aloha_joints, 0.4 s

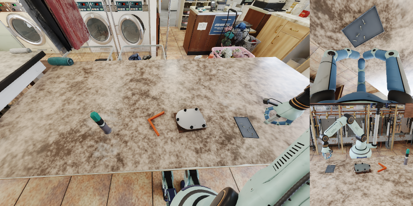R joints 55 27 89 11 58 8, 305 -432 125, 0 1 -100, 38 -92 -1, 10, tips 0 -13 132, 11 6 131, -11 7 131. Torso joints 155. Base. Camera 57 207 639, 62 -3 -78, -4 -100 0
[0.952, 0.475, 1.546, 0.192, 1.017, 0.132, 0.07, 0.000, -0.013, 0.132, 0.011, 0.006, 0.131, -0.011, 0.007, 0.131, 0.155, 0.000, 0.000, 0.000]

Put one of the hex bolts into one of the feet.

[0.929, 0.524, 1.657, 0.212, 0.858, -0.055, 0.07, 0.000, -0.014, 0.133, 0.011, 0.007, 0.133, -0.011, 0.006, 0.133, 0.155, 0.000, 0.000, 0.000]
